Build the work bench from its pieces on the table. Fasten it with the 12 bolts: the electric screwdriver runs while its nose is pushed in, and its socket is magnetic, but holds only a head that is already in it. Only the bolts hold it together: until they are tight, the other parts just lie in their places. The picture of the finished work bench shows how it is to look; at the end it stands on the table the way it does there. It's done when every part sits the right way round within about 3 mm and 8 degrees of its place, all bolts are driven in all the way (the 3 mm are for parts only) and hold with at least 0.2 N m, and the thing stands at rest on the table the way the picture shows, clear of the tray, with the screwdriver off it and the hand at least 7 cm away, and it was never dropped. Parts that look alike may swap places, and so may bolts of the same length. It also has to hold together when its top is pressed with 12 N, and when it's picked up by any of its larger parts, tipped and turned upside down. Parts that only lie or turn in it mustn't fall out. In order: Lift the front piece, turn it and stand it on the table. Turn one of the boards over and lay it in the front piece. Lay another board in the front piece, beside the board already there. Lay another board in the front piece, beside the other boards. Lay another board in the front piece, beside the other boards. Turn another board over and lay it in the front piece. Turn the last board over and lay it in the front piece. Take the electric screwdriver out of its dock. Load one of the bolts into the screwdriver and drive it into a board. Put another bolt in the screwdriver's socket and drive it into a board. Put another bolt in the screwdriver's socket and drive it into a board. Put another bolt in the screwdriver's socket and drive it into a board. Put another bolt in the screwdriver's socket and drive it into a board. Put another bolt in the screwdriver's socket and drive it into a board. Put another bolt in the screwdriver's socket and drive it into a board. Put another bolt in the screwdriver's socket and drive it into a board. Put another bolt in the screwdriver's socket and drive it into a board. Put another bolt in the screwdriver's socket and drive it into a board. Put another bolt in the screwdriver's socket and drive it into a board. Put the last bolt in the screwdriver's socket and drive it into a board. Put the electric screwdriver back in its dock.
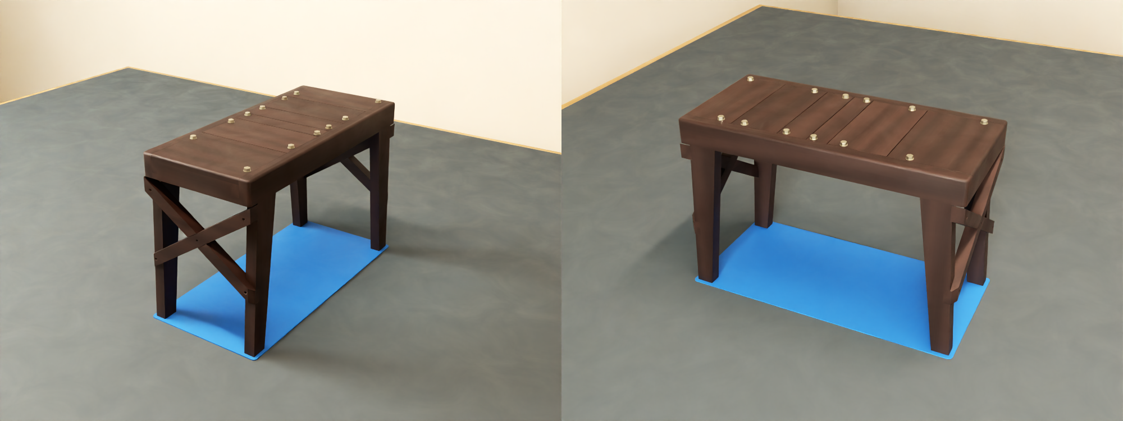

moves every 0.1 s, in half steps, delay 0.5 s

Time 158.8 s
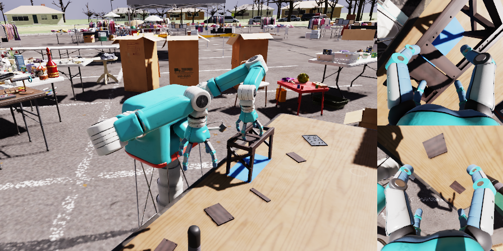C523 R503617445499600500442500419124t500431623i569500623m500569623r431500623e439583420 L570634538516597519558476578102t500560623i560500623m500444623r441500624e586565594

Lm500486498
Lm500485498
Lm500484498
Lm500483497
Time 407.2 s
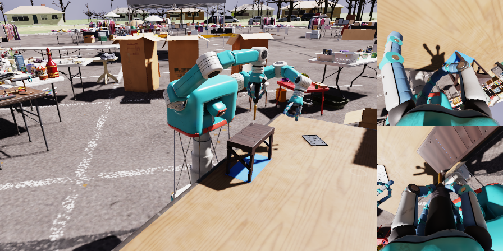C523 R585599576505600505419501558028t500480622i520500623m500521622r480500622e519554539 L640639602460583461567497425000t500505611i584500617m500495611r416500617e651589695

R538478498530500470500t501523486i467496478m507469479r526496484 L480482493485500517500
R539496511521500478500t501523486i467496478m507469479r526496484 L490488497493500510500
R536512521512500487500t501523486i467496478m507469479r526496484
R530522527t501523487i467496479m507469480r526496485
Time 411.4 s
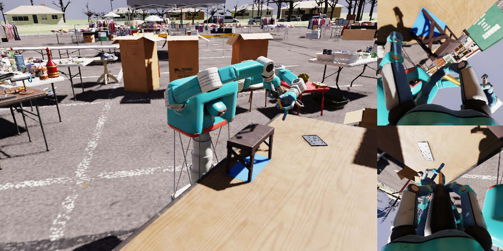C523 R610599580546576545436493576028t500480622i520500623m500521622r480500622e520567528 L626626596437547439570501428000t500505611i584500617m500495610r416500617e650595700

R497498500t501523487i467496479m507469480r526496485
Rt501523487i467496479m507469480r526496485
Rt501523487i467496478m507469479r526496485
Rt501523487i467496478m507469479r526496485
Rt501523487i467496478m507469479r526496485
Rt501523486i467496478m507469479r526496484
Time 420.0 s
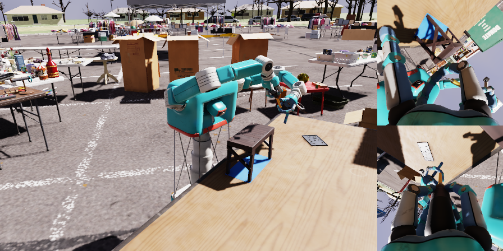C523 R608596578546576545436493576028t500480622i520500623m500521622r480500622e517566526 L629631598437547439570501428000t500505611i593500612m500496610r409500613e650597702

R486500468457486535500t501523487i467496478m508469480r525496485 L541514522521506468500r497500497
R485506462457482535500t501523487i467496478m508469480r525496485 L546526519528508458500t500501500i501500499m500499500
R485510459461480533500t501523487i467496478m508469480r525496485 L553538516532510452500t500504500i503500497m500496500r494500495
R485514459470480528500t501523487i466496478m508469480r526496485 L557546514534512450500t500505501m500494501
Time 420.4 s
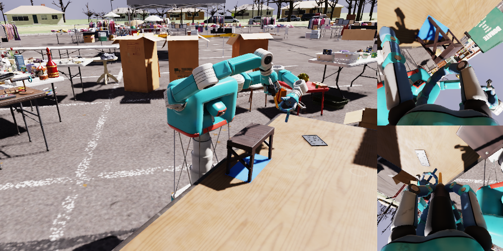C523 R602592571536586536434496575028t500480622i520500623m500521622r480500622e517562529 L632631600439551440570499428000t500505611i593500612m500496610r409500613e650596703

R485518467479484519500t501523486i466496477m508469479r526496484 L558552515531514454500t500505501m500494501
R488520476487488511500t501523486i466496477m508469479r526496484 L560554519529514457500t500503500
R493518485495492504500t501523487i467496478m508469480r526496485 L560554519528516461500t500502500m500497500r499500499
R496512495t501523487i467496478m508469480r526496485 L560556519525516466500m500498500
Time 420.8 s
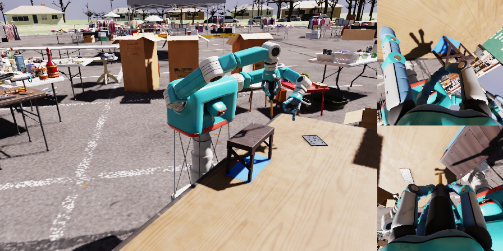C523 R599594562509599510425501566028t500480622i520500623m500521622r480500622e525558540 L643638605454578456564495423000t500506611i592500612m500495610r409500613e650592699

R497508500t501523487i466496478m508469480r526496485 L561558517521516471500t500501500
Rt501523486i466496477m508469479r526496485 L562556520516516477500t500501500m500499500e504512474
Rt501523486i466496477m508469479r526496485 L562556520513516482500
R499494502t501523487i466496478m508469480r526496485 L560554519511516485500
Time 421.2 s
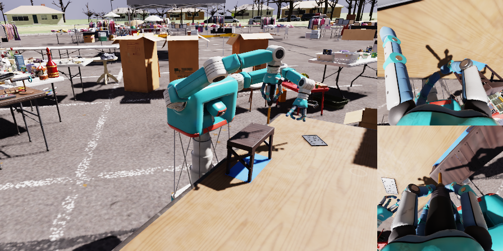C523 R597599556500600500419500559028t500480622i520500623m500521622r480500622e527559541 L657651609479596480553495416008t500511611i592500612m500490611r404500609e652592690

Rt501523487i467496478m508469480r526496485 L556554518507516490500
Rt501523487i466496478m508469480r526496485 L548546515505514494500
Rt501523486i466496477m508469479r526496484 L539534511502510494500
Rt501523486i466496477m508469479r526496484 L524520508501506496500
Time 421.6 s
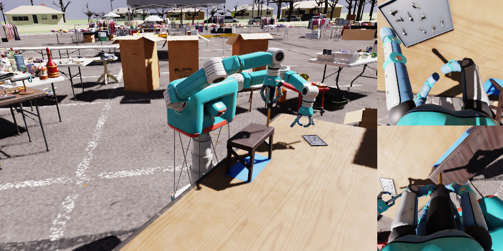C523 R596601556500600500419500558028t500480622i520500623m500521622r480500622e527560540 L671664614494600495542498409010t500512611i592500612m500488611r404500609e653595685

Rt501523487i466496478m508469480r526496485 L512512507501504498500
Rt501523487i467496478m508469480r526496485 L505504504500502500500
Rt501523487i466496478m508469480r526496485
Rt501523486i466496477m508469479r526496484
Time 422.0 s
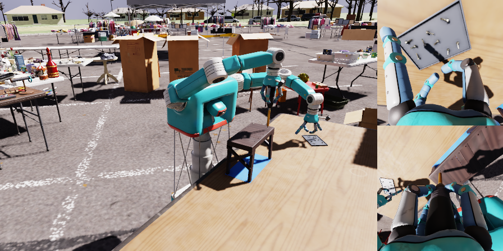C523 R597601556500600500419500558028t500480622i520500623m500521622r480500622e527560540 L682674617499600500532500405010t500512611i592500612m500488611r404500609e654601681

Rt501523486i466496477m508469479r526496484
Rt501523487i466496478m508469480r526496485
Rt501523487i467496478m508469480r526496485
Rt501523487i466496478m508469480r526496485
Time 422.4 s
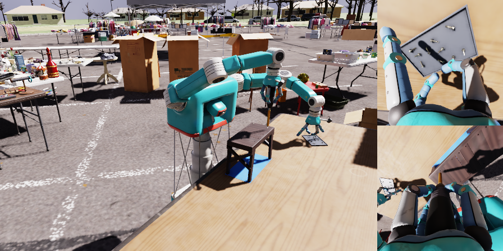C523 R597601556500600500419500558028t500480622i520500623m500521622r480500622e527560540 L684676618500600500530500405010t500512611i592500612m500488611r404500609e654602681

Rt501523486i466496477m508469479r526496484
Rt501523486i466496477m508469479r526496484
Rt501523487i466496478m508469480r526496485
Rt501523487i467496478m508469480r526496485
R498498499t501523487i466496478m508469480r526496485
R498500496t501523486i466496477m508469479r526496484
R499502494497500500500t501523486i466496477m508469479r526496484
R498502499t501523487i466496478m508469480r526496485
R499502502500500500500t501523487i467496478m508469480r526496485
R497504500t501523487i466496478m508469480r526496485
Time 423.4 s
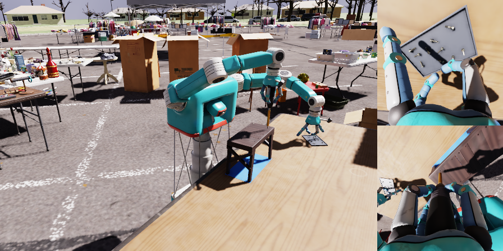C523 R597601556500600500419500558028t500480622i520500623m500521622r480500622e527560540 L684676618500600500531500405010t500512611i592500612m500488611r404500609e654602681

R497502500t501523486i466496477m508469479r526496484
Rt501523486i466496477m508469479r526496485
Rt501523487i466496478m508469480r526496485
Rt501523487i467496478m508469480r526496485
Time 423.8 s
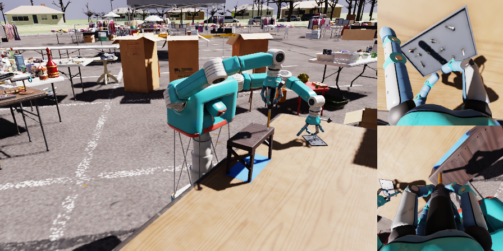C523 R597602555499600499419500558028t500480622i520500623m500521622r480500622e527560540 L684676618500600500531500405010t500512611i592500612m500488611r404500609e654602681

Rt501523487i466496478m508469480r526496485
Rt501523486i466496477m508469479r526496485
Rt501523486i466496477m508469479r526496485
Rt501523487i466496478m508469480r526496485
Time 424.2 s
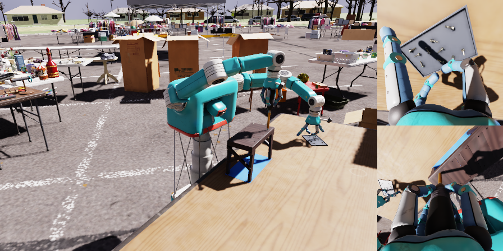C523 R597603555499600499419500558028t500480622i520500623m500521622r480500622e527561539 L684676618500600500531500405010t500512611i592500612m500488611r404500609e654602681

Rt501523487i467496478m508469480r526496485
Rt501523487i466496478m508469480r526496485
Rt501523486i466496477m508469479r526496484
Rt501523486i466496477m508469479r526496485
Rt501523487i466496478m508469480r526496485
Rt501523487i467496478m508469480r526496485
Rt501523487i466496478m508469480r526496485
Rt501523486i466496477m508469479r526496484
Rt501523486i466496477m508469479r526496485
Rt501523487i466496478m508469480r526496485
Rt501523487i467496478m508469480r526496485
Rt501523487i466496478m508469480r526496485
Rt501523486i466496477m508469479r526496484
Rt501523486i466496477m508469479r526496485
Rt501523487i466496478m508469480r526496485
Rt501523487i467496478m508469480r526496485
Rt501523487i466496478m508469480r526496485
Rt501523486i466496477m508469479r526496484
Rt501523486i466496477m508469479r526496485
Rt501523487i466496478m508469480r526496485
Rt501523487i467496478m508469480r526496485
Rt501523487i466496478m508469480r526496485
Rt501523486i466496477m508469479r526496485
Rt501523486i466496477m508469479r526496485
Rt501523487i466496478m508469480r526496485
Rt501523487i466496478m508469480r526496485
Rt501523487i466496478m508469480r526496485
Rt501523486i466496477m508469479r526496484
Rt501523486i466496477m508469479r526496484
Rt501523487i466496478m508469480r526496485
Rt501523487i467496478m508469480r526496485
Rt501523487i466496478m508469480r526496485
Rt501523486i466496477m508469479r526496484
Rt501523486i466496477m508469479r526496484
Rt501523487i466496478m508469480r526496485
Rt501523487i467496478m508469480r526496485
Rt501523487i466496478m508469480r526496485
Rt501523486i466496477m508469479r526496484
Rt501523486i466496477m508469479r526496485
Rt501523487i466496478m508469480r526496485
Rt501523487i467496478m508469480r526496485
Rt501523487i466496478m508469480r526496485
Rt501523487i466496477m508469480r526496485
Rt501523486i466496477m508469479r526496485
R498498503t501523486i466496477m508469479r526496484 L499496502500494500500
R498500503t501523487i467496478m508469480r526496485 L499496502500488500500
R499502502t501523487i467496478m508469480r526496485 L500496500500478500500
R499504502t501523487i466496478m508469480r526496485 L503496500500466500500
R499506502t501523487i466496477m508469480r526496485 L503498500498454499500
R498506503t501523487i467496478m508469480r526496485 L504498498498446499500
R499508502t501523487i467496478m508469480r526496485 L504498498500440500500
R499510502t501523487i467496479m508469480r526496485 L505498496500438500500
